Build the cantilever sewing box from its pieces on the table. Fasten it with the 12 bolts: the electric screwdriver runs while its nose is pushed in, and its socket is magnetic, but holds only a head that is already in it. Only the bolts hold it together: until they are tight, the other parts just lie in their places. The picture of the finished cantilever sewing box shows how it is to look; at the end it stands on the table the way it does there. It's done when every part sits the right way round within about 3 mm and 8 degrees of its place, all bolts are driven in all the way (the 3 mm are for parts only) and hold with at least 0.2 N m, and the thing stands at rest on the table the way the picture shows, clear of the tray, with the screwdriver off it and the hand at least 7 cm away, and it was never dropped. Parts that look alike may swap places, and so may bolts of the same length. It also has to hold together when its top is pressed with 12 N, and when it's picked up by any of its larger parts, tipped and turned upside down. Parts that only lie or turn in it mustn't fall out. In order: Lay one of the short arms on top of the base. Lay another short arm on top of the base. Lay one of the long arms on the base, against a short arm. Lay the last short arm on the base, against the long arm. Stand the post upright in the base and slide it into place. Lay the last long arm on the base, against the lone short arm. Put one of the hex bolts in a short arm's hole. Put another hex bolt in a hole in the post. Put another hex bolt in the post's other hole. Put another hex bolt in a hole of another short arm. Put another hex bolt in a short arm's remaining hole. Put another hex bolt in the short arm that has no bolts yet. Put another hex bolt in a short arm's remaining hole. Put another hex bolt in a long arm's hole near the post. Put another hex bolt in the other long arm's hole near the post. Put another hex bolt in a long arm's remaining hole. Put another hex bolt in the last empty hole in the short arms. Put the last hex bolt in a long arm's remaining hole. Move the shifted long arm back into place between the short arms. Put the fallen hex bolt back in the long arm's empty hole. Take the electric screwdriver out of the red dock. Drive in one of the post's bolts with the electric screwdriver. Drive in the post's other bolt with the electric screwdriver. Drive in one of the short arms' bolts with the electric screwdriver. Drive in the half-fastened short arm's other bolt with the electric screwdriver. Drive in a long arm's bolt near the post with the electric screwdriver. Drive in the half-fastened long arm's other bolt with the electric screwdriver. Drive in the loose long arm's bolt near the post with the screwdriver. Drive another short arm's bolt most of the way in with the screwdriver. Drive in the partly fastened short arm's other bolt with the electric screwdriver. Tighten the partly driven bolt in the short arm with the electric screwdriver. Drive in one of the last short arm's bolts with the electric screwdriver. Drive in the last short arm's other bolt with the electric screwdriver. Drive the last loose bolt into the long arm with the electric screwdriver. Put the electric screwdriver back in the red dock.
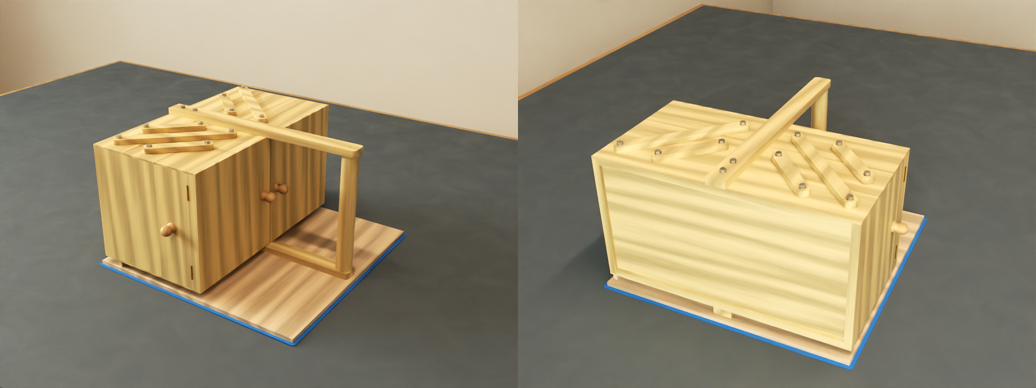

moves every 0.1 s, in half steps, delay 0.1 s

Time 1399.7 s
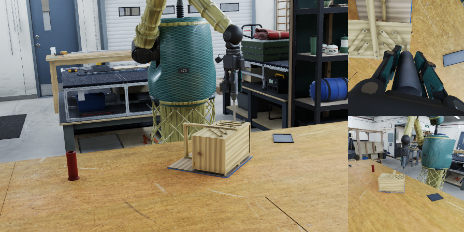C513 R565577711500600500571500571032e495447778

hold
hold
hold
hold
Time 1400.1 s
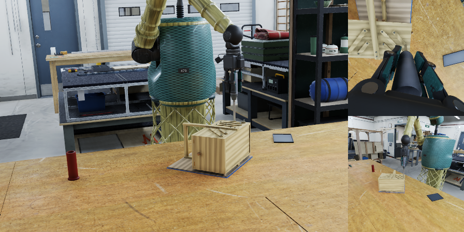C513 R565577711500600500570500571032e495447778

hold
hold
hold
hold
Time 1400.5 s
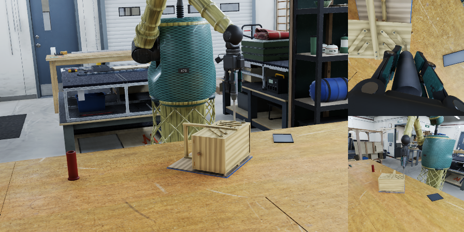C513 R565577711500600500571500571032e495447778

hold
R500508502
hold
hold
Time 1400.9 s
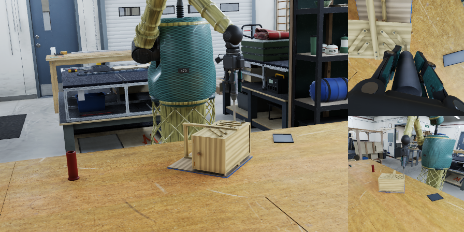C513 R565577711500600500571500571032e495447778

hold
hold
R500508500
hold
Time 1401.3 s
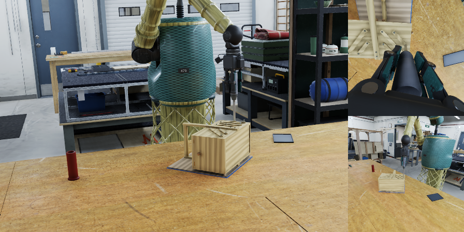C513 R565577711500600500571500571032e495447778

hold
hold
hold
hold
